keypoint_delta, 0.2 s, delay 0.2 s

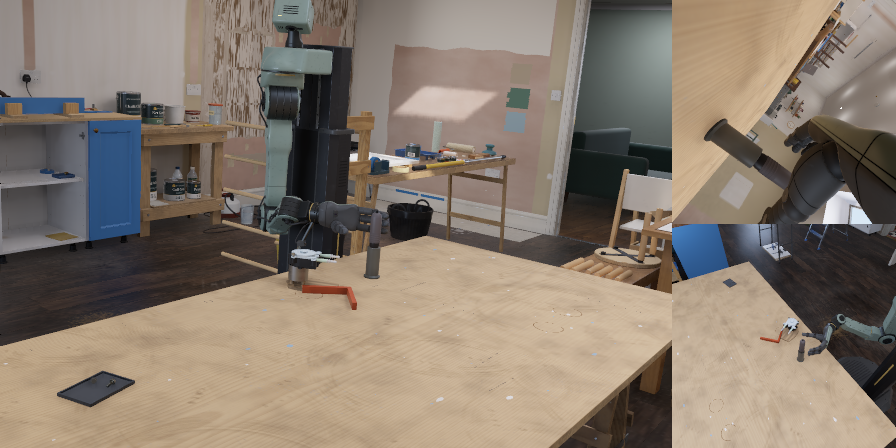R 115 480 2076, 51 -1 -86, 86 0 51, 115, tips 20 -13 148, 28 125 149, 5 126 150, -16 127 146. Base. Camera 615, 1 22 98, 100 -7 0

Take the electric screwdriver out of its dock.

R528501455500501499500501499t500500501i500500501m500500500r500500500 B500500500
